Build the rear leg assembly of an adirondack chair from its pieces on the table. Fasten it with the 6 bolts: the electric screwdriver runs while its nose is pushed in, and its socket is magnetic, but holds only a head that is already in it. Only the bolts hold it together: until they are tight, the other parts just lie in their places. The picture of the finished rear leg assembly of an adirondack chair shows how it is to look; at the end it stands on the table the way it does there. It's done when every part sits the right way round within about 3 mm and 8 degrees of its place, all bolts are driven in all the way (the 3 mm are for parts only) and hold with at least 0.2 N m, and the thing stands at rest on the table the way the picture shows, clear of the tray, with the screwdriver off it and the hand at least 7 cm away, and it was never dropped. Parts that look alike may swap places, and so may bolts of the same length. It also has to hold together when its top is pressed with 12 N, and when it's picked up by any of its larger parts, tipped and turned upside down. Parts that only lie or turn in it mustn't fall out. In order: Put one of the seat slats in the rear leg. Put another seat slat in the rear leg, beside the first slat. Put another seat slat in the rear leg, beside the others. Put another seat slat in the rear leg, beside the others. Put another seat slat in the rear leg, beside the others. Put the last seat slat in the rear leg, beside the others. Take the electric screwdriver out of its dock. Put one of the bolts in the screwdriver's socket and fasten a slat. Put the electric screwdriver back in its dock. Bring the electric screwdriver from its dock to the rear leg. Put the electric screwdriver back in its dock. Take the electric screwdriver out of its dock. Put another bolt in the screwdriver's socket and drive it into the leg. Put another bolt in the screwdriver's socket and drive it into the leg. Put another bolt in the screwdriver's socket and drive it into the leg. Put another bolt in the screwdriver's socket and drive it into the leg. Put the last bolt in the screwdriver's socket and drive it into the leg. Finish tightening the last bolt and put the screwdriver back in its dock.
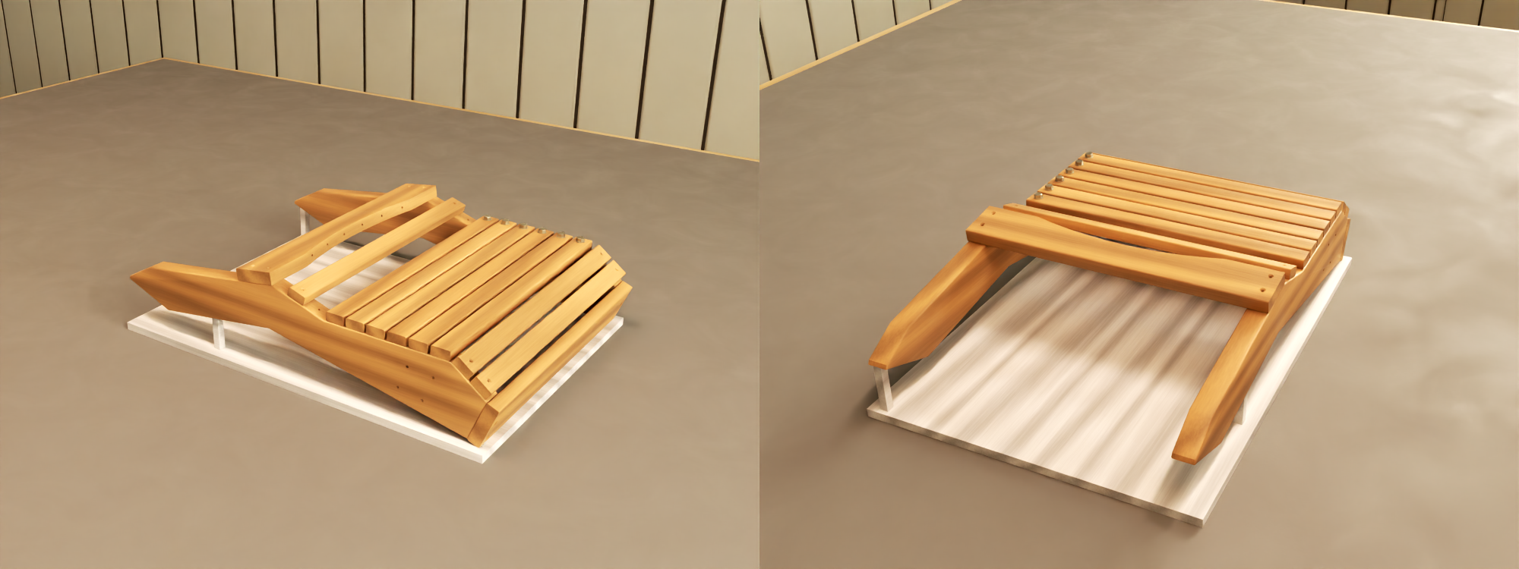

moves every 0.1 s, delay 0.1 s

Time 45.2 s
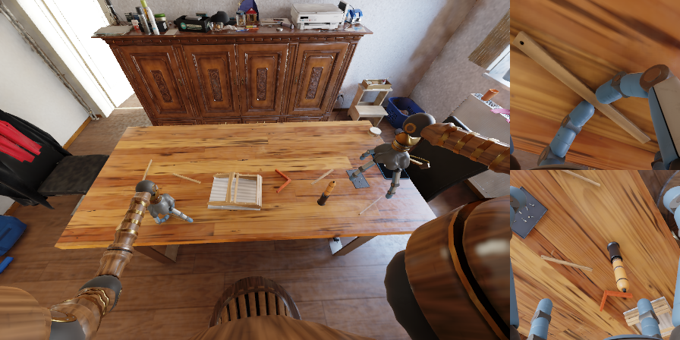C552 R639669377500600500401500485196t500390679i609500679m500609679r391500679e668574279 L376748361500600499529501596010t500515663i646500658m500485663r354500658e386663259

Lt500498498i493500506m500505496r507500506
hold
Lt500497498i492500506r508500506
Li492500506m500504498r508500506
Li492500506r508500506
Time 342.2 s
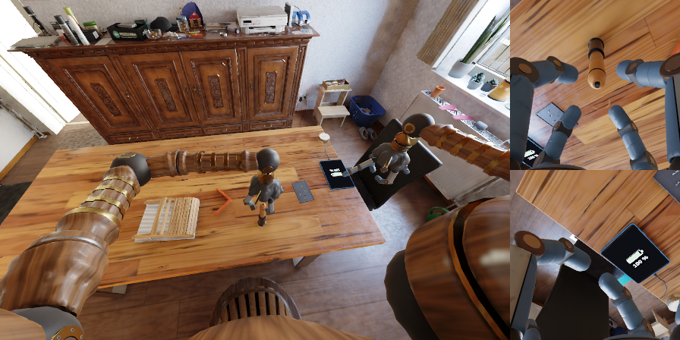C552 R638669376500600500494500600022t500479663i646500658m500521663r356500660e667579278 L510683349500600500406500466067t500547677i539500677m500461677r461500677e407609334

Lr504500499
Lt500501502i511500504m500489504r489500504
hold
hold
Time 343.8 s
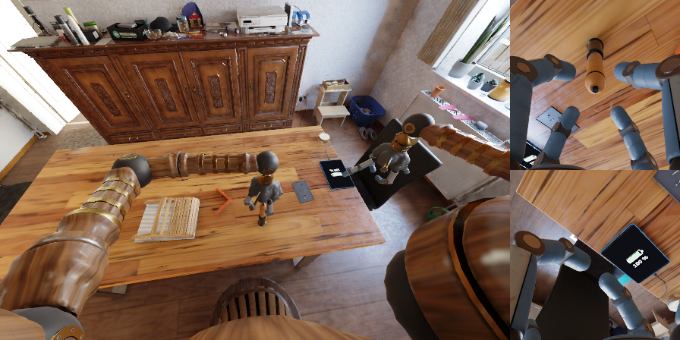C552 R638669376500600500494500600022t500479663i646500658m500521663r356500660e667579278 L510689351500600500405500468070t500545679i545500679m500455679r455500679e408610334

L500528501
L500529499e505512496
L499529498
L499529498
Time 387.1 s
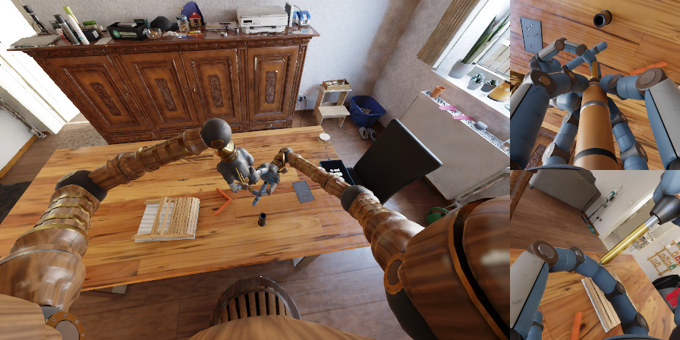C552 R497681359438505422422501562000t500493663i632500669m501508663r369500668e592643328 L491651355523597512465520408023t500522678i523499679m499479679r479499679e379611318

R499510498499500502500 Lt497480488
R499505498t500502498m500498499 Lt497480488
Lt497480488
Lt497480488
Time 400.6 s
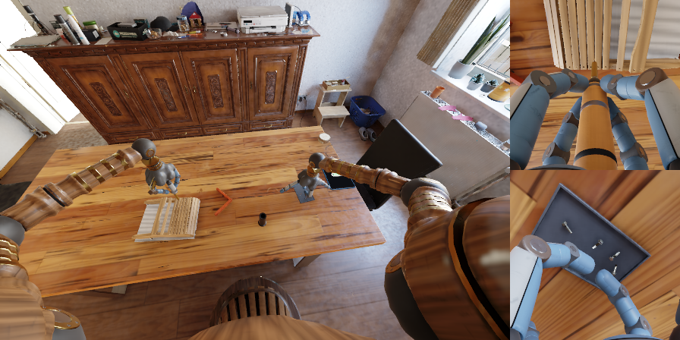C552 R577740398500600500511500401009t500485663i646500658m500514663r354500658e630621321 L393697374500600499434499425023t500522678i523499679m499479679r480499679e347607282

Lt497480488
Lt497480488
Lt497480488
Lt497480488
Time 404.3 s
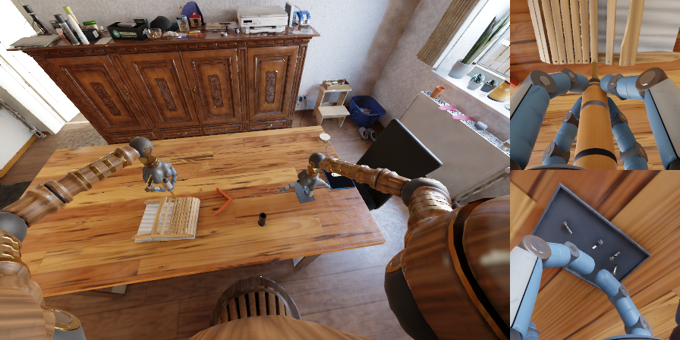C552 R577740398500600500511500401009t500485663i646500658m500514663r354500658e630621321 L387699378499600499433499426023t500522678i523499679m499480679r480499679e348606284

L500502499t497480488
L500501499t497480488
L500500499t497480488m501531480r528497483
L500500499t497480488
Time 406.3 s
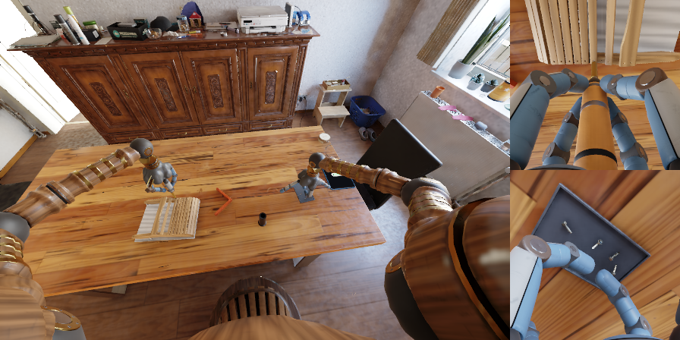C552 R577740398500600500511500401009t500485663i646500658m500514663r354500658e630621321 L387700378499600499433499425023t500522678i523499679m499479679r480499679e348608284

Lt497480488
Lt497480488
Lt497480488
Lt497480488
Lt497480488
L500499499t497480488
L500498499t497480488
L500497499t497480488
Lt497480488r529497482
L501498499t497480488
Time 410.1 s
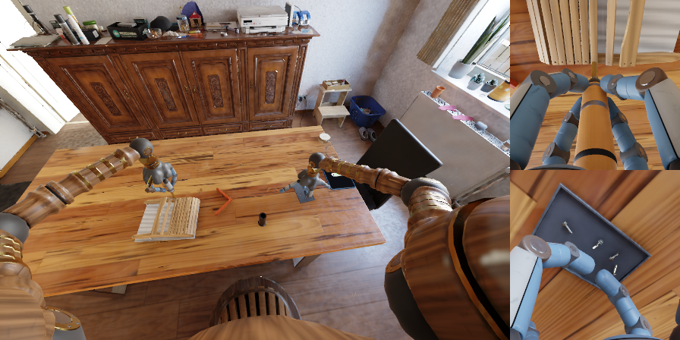C552 R577740398500600500511500401009t500485663i646500658m500514663r354500658e630621321 L387699378499600499433499425023t500522678i523499679m499479679r480499679e348608284

L508493493t497480488e500497502
L509495493t497480488m500530481r528498483
L507496494t497480488
L504497496t497480488
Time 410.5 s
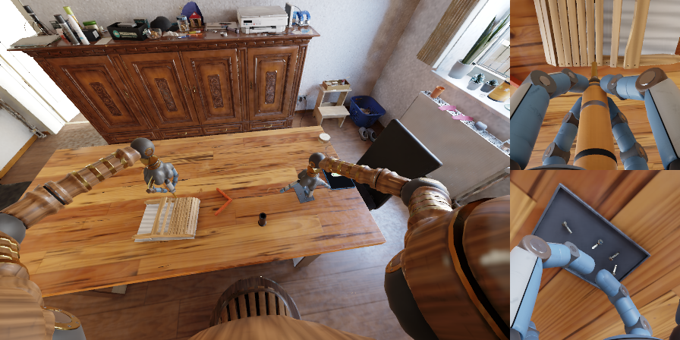C552 R577740398500600500511500401009t500485663i646500658m500514663r354500658e630621321 L390698376499600500433499425023t500522678i523499679m499479679r479499679e347607283

L502498498t497480488m500531480r529498482
Lt497480488
Lt497480488
Lt497480488r528498483
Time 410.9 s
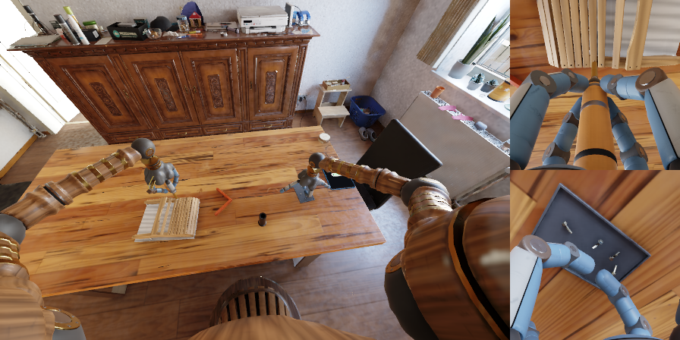C552 R577740398500600500511500401009t500485663i646500658m500514663r354500658e630621321 L391697375499600499433499425023t500522678i522499679m499480679r479499679e347607283

Lt497480488
Lt497480488
Lt497480488
Lt497480488
Lt497480488
Lt497480488
Lt497480488
Lt497480488
Lt497480488
Lt497480488
Lt497480488
Lt497480488
Lt497480488
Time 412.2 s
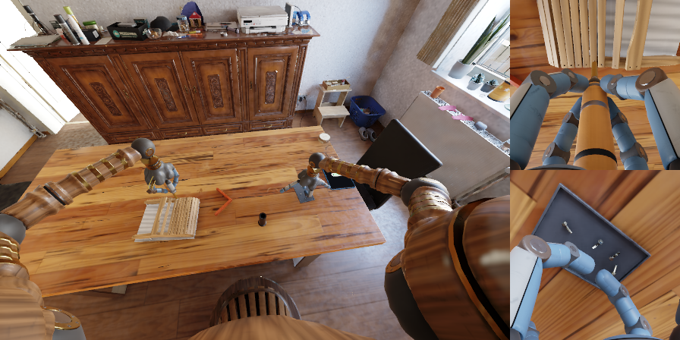C552 R577740398500600500511500401009t500485663i646500658m500514663r354500658e630621321 L391697375499600499433499425023t500522678i522499679m499480679r479499679e347607283

Lt497480488
Lt497480488
Lt497480488
Lt497480488
Lt497480488
Lt497480488
L498499501t497480488
L496500503t497480488
L494501504t497480488
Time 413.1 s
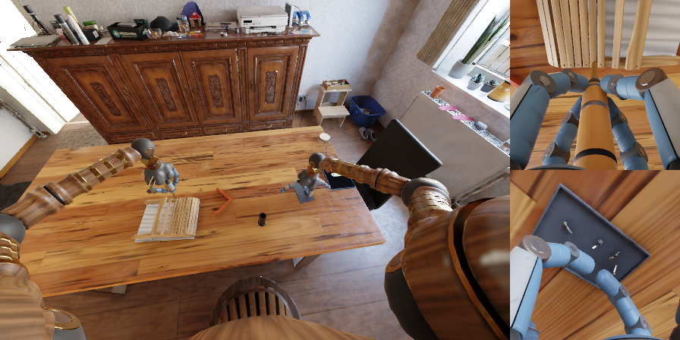C552 R577740398500600500511500401009t500485663i646500658m500514663r354500658e630621321 L391697376499600499433499425023t500522678i522499679m499480679r479499679e347607283

L493501504501500500500t497480488
L494502503t497480488
R500499499 L496503501t497480488m501530481
L498503500t497480488
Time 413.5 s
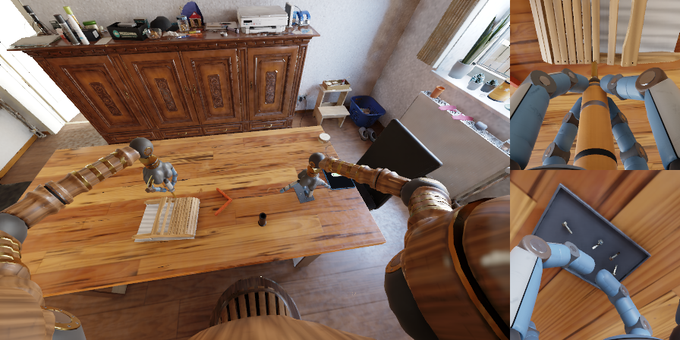C552 R577740398500600500511500401009t500485663i646500658m500514663r354500658e630621321 L388699378499600500433499425023t500522678i522499679m499479679r479499679e348608283

L500502499t497480488m501531480r529498482
L500501499t497480488
L500501499t497480488
Lt497480488m500530481
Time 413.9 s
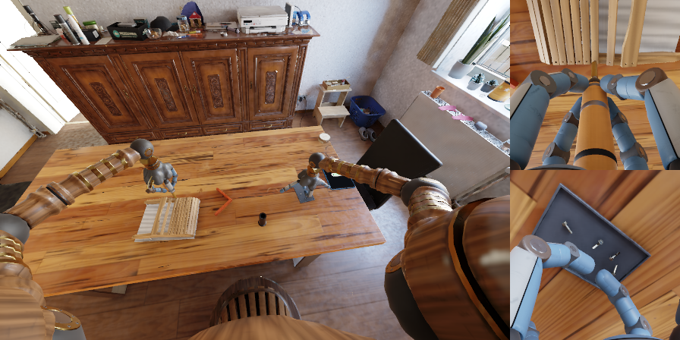C552 R577740399500600500511500401009t500485663i646500658m500514663r354500658e630621321 L387701378499600500433499426023t500522678i523499679m499480679r480499679e348608284

L500501499t497480488
Lt497480488
Lt497480488
Lt497480488
Lt497480488
Lt497480488
Lt497480488
L500500499t497480488
L500499499t497480488
L500498498t497480488m500531480
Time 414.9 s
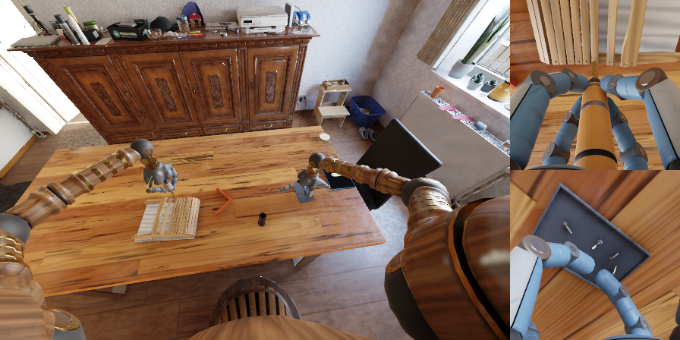C552 R577740399500600500511500401009t500485663i646500658m500514663r354500658e630621321 L387701378499600500433499425023t500522678i523499679m499479679r480499679e348608284

L500498498t497480488
Lt497480488r528498483
L500499499t497480488
L500500499t497480488
L500501499t497480488m501530481r529498482
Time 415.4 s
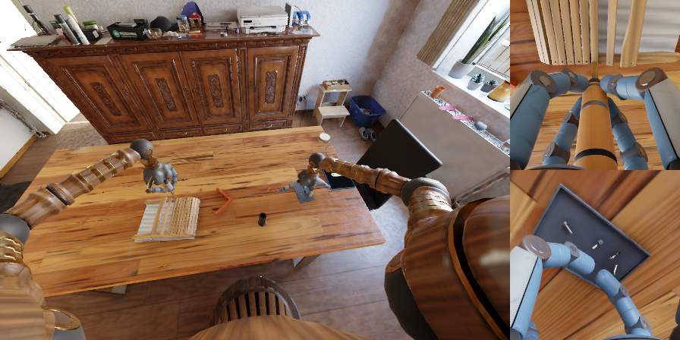C552 R577740399500600500511500401009t500485663i646500658m500514663r354500658e630621321 L387701378499600500433499425023t500522678i523499679m499480679r479499679e348608283

Lt497480488
Lt497480488
Lt497480488
Lt497480488
Lt497480488
Lt497480488
Lt497480488
L500500499t497480488
L500499498t497480488
L500498498t497480488e501497504
Lt497480488r528498483
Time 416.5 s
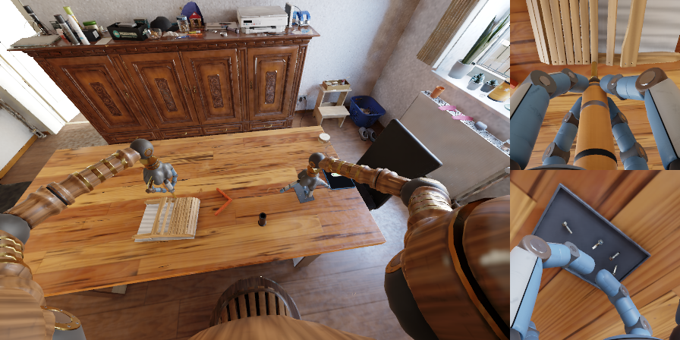C552 R577740399500600500511500401009t500485663i646500658m500514663r354500658e630621321 L387701378499600500433499425023t500522678i523499679m499479679r480499679e348608283

L500499499t497480488m500531480r529498482
L500500499t497480488
Lt497480488
L500501499t497480488m500530481r528498483
Lt497480488
Lt497480488
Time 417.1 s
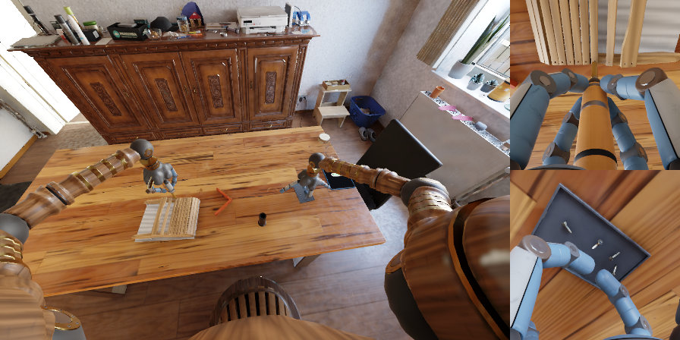C552 R577740399500600500511500401009t500485663i646500658m500514663r354500658e630622321 L387701378499600500433499425023t500522678i522499679m499479679r479499679e348608284

Lt497480488
Lt497480488
Lt497480488
Lt497480488
L500499499t497480488
Lt497480488
L500499498t497480488m500531480r529498482
L500498498t497480488
L500499499t497480488r528498483
L500500499t497480488
L500501499t497480488
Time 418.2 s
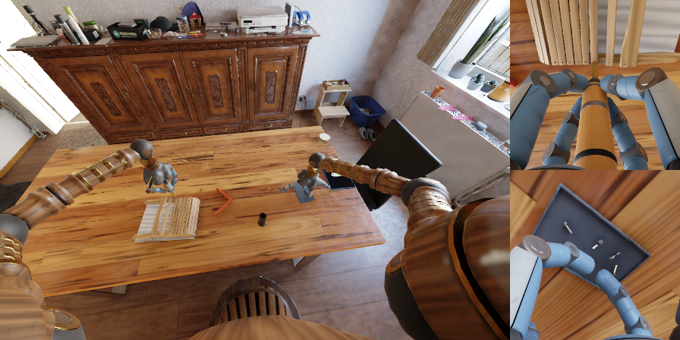C552 R577740399500600500511500401009t500485663i646500658m500514663r354500658e630622321 L387701378499600500433499425023t500522678i522499679m499480679r479499679e348608283

Lt497480488
Lt497480488
Lt497480488
Lt497480488
Lt497480488
Lt497480488
Lt497480488
L500500499t497480488
L500498498t497480488
L501495497t497480488
L503493497t497480488
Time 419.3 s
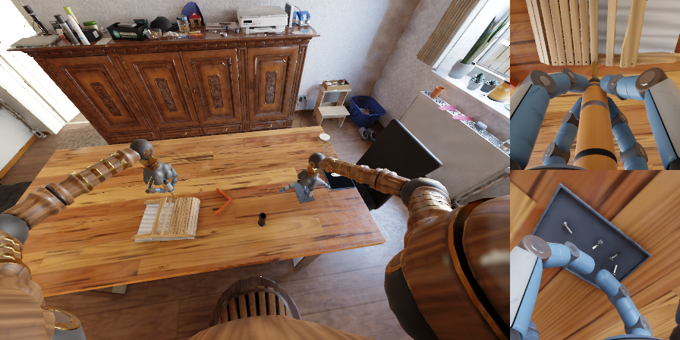C552 R577740399500600500511500401009t500485663i646500658m500514663r354500658e630622321 L387701378499600500433499425023t500522678i522499679m499479679r479499679e348608283

L506492496t497480488r529498482
L509493493t497480488
L509494493t497480488r528498483
L507496495t497480488
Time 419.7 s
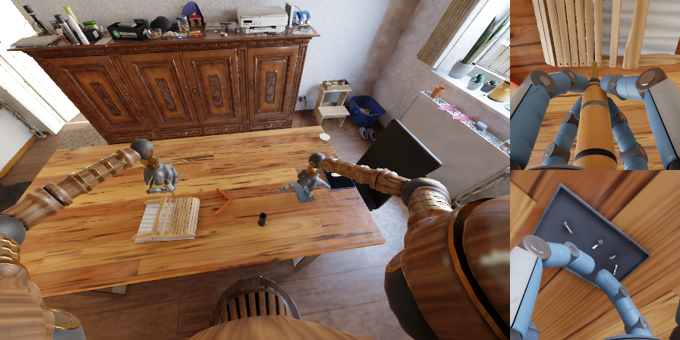C552 R577740398500600500511500401009t500485663i646500658m500514663r354500658e630621321 L390698376499600500433499425023t500522678i522499679m499480679r479499679e347607282

L504497497t497480488
Lt497480488r529498482
Lt497480488
Lt497480488r528498483
Lt497480488
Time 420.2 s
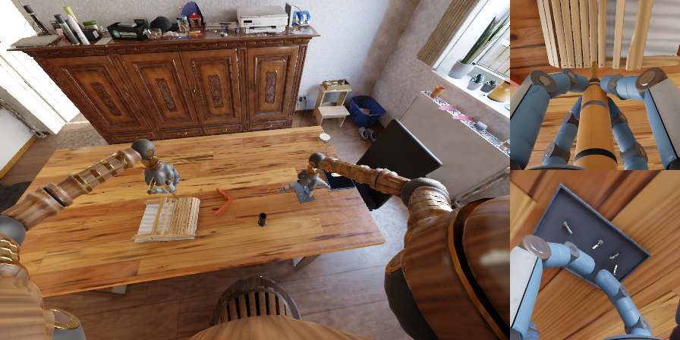C552 R577740398500600500511500401009t500485663i646500658m500514663r354500658e630622321 L391698375499600500433499425023t500522678i522499679m499480679r479499679e347608282

Lt497480488
Lt497480488r529498482
Lt497480488
Lt497480488
Lt497480488r528498483
Lt497480488
Lt497480488
Lt497480488m501531480r529498482
Lt497480488
Lt497480488
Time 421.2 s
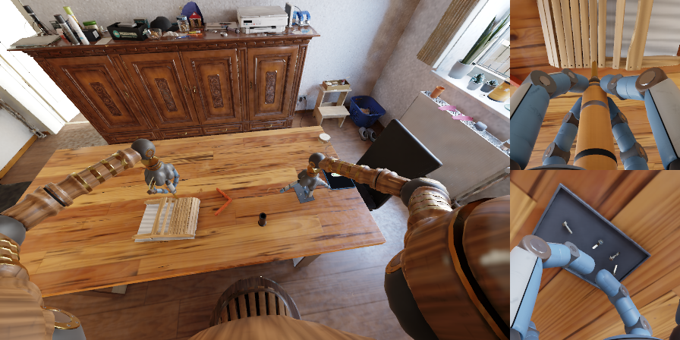C552 R577740398500600500511500401009t500485663i646500658m500514663r354500658e630622321 L391698375499600500433499425023t500522678i522499679m499480679r479499679e347608282

Lt497480487
Lt497480487
Lt497480488
Lt497480488
Lt497480488
Lt497480488
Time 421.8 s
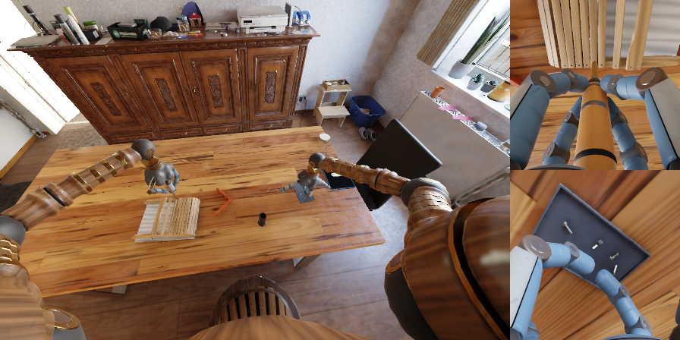C552 R577740398500600500511500401009t500485663i646500658m500514663r354500658e630622321 L391698375499600500433499425023t500522678i523499679m499480679r479499679e347608282

Lt497480488
Lt497480488
Lt497480488
Lt497480488
Lt497480488
Lt497480488
Lt497480488
Lt497480488
L500499500t497480488
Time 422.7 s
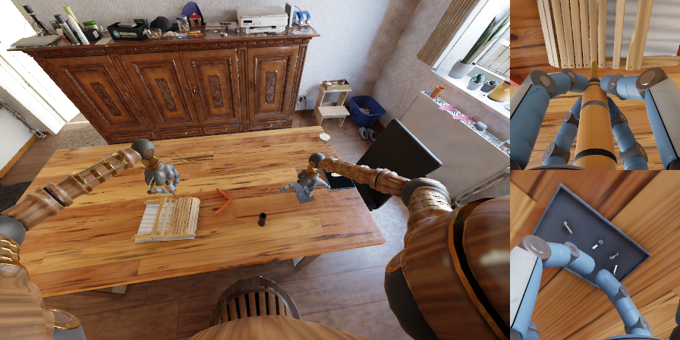C552 R577740398500600500511500401009t500485663i646500658m500514663r354500658e630622321 L391698375499600500433499425023t500522678i523499679m499480679r479499679e347608282

L498499501t497480488
L495499503t497480488
L492500504t497480488
L492501504t497480488
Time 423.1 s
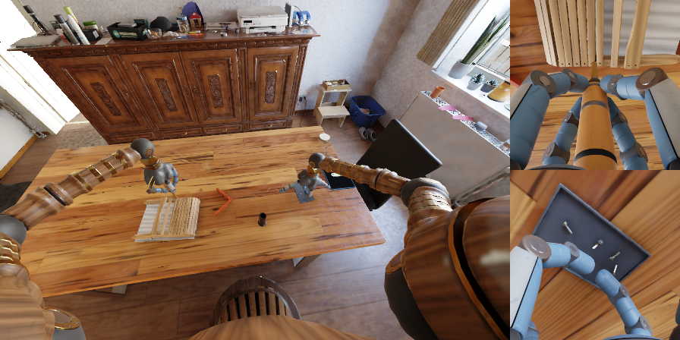C552 R577740399500600500511500401009t500485663i646500658m500514663r354500658e630622321 L390698376499600500433499425023t500522678i523499679m499480679r479499679e347608283

L495502503t497480488e502499506
L498503501t497480488
L499502500t497480488
L500501499t497480488
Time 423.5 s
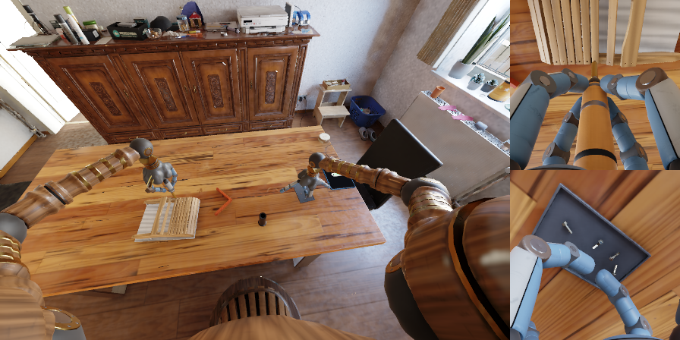C552 R577740398500600500511500401009t500485663i646500658m500514663r354500658e630621321 L388700378499600500433499426023t500522678i523499679m499480679r479499679e348607283

L501501498t497480488
L500502499t497480488
Lt497480488
L500501499t497480488
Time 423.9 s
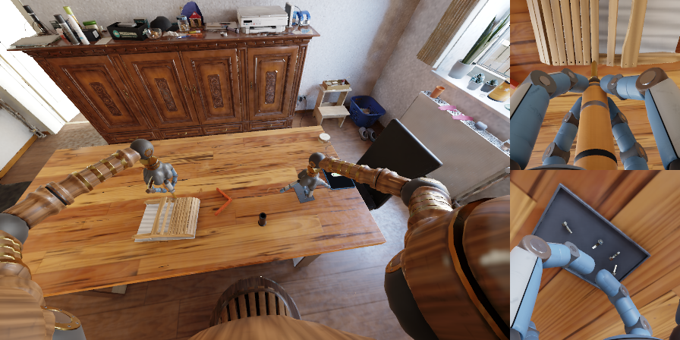C552 R577740399500600500511500401009t500485663i646500658m500514663r354500658e630621321 L387700378499600500433499426023t500522678i523499679m499480679r480499679e348608284

Lt497480488
Lt497480488
Lt497480488
Lt497480488
Lt497480488
Lt497480488
L500499499t497480488
L499498499t497480488
L499497499t497480488m500531480
L499496499t497480488
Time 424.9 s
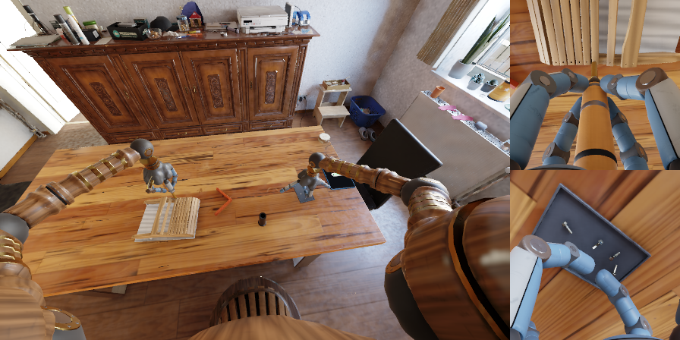C552 R577740399500600500511500401009t500485663i646500658m500514663r354500658e630621321 L387700378499600500433499426023t500522678i523499679m499480679r480499679e348608284

Lt497480488
L500499499t497480488
Lt497480488
L501500499t497480488
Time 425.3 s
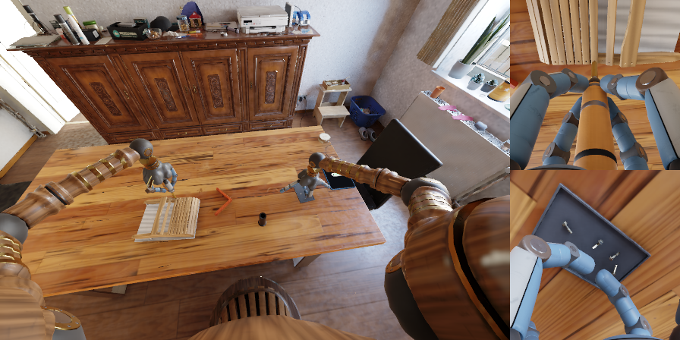C552 R577740399500600500511500401009t500485663i646500658m500514663r354500658e630621321 L387700378499600500433499425023t500522678i522499679m499480679r479499679e348608283

L501500499t497480488
Lt497480488
L500499499t497480488r528499483
Lt497480488
Lt497480488
Lt497480489
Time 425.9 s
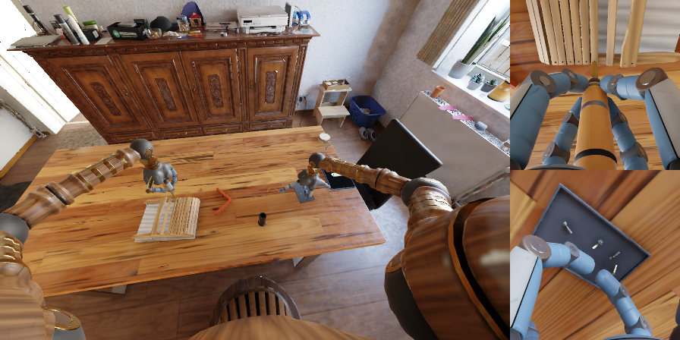C552 R577740399500600500511500401009t500485663i646500658m500514663r354500658e630621321 L387700378499600500433499425023t500522678i522499679m499480679r479499679e348608284

Lt497480489
L500500499t497480488
Lt497480488m500532479r529498482
Lt497480488m500531480
Lt497480488r528498483
Lt497480488
Lt497480488
Lt497480488
Lt497480488
Lt497480488
Lt497480488
L500499499t497480488
L500497499t497480488
L500496500t497480488
Lt497480488r529498482
L501499499t497480488
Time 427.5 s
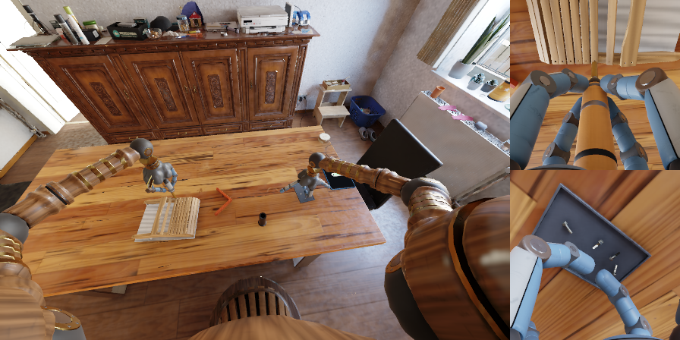C552 R577740398500600500511500401009t500485663i646500658m500514663r354500658e630621321 L387700378499600500433499425023t500522678i522499679m499480679r479499679e348608284

L501500499t497480488
L500500499t497480488
L500500499t497480488
Lt497480488m501531480
Lt497480488r528498483
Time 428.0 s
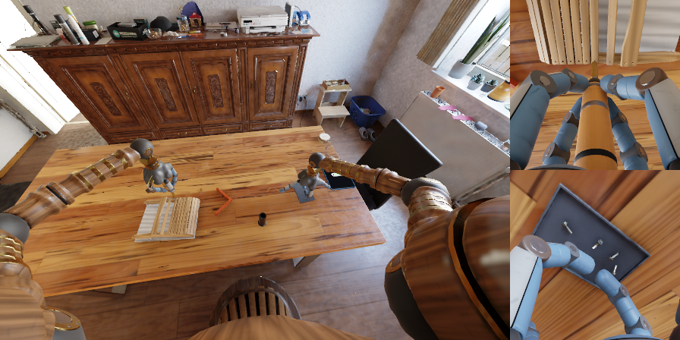C552 R577740399500600500511500401009t500485663i646500658m500514663r354500658e630621321 L387700378499600500433499425023t500522678i522499679m499480679r479499679e348608284

Lt497480488
Lt497480488r529498482
Lt497480488
Lt497480488i468499480
L500499499t497480488
L500498499t497480488
L500497499t497480488
Lt497480488
Lt497480488
L500499499t497480488
L500500499t497480488
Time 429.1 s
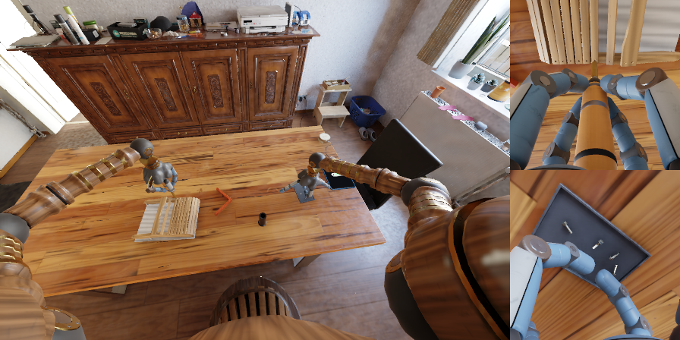C552 R577740398500600500511500401009t500485663i646500658m500514663r354500658e630621321 L387700378499600500433499425023t500522678i522499679m499480679r479499679e348608284

L500501499t497480488
Lt497480488
Lt497480488
Lt497480488
Lt497480488
Lt497480488
Lt497480488
L500499499t497480488m500531480
L500498499t497480488
L500496499t497480488
L501494498t497480488
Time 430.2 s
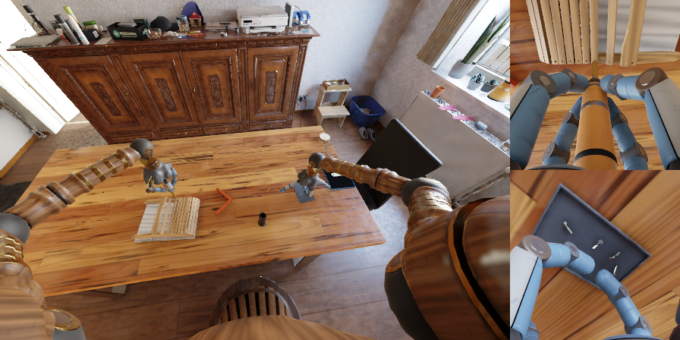C552 R577740399500600500511500401009t500485663i646500658m500514663r354500658e630621321 L387700378499600500433499425023t500522678i522499679m499480679r479499679e348608284

L503493497t497480488e500495503
L506493495t497480488
L507494494t497480488
L508496493500500499500t497480488
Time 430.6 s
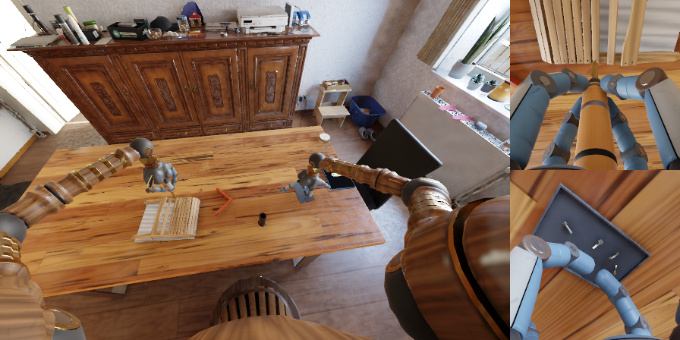C552 R577740398500600500511500401009t500485663i646500658m500514663r354500658e630621321 L388699377499600500433499425023t500522678i522499679m499480679r479499679e348607283

L507497494t497480488
L506497495t497480488i469500480
Lt497480488
L501498498t497480488
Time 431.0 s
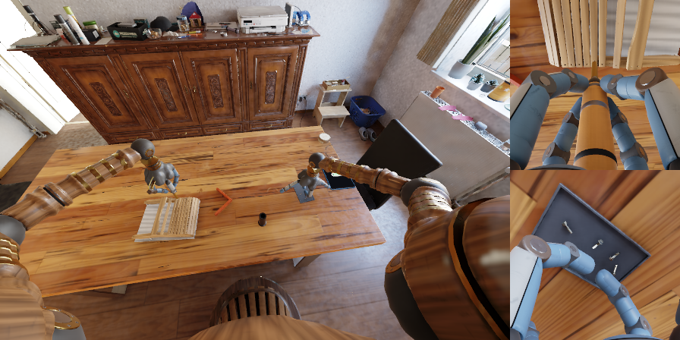C552 R577740398500600500511500401009t500485663i646500658m500514663r354500658e630621321 L391698375500600500433500425023t500522678i522499679m499480679r479499679e347607282

Lt497480488m500532479
Lt497480488r529499482
Lt497480488
Lt497480488m500531480
Lt497480488
Lt497480488m500532479
Lt497480488
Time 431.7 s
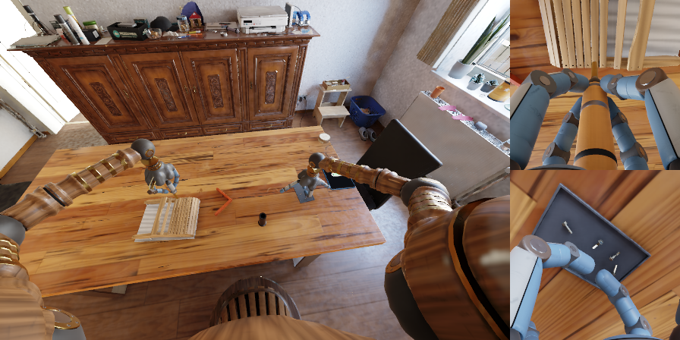C552 R577740398500600500511500401009t500485663i646500658m500514663r354500658e630621321 L392698375500600500433500425023t500522678i522499679m499480679r479499679e347607282

Lt497480488
Lt497480488
Lt497480488
Lt497480488
Lt497480488
Lt497480488
Lt497480488i469499480
Lt497480488
Lt497480488
Lt497480488m501531480
Lt497480488
Lt497480488
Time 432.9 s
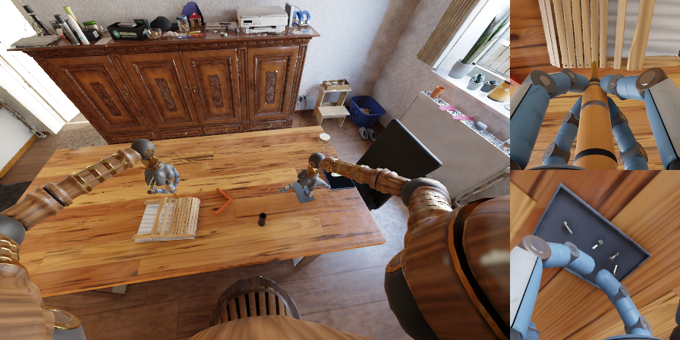C552 R577740398500600500511500401009t500485663i646500658m500514663r354500658e630621321 L392698375500600500433500425023t500522678i523499679m499480679r479499679e347607282

Lt497480488m500532479
Lt497480488
Lt497480488
Lt497480488m501531480
Lt497480488
Lt497480488
Lt497480488m500532479
Lt497480488
L499498499t497480488
L497499501t497480488m501531480
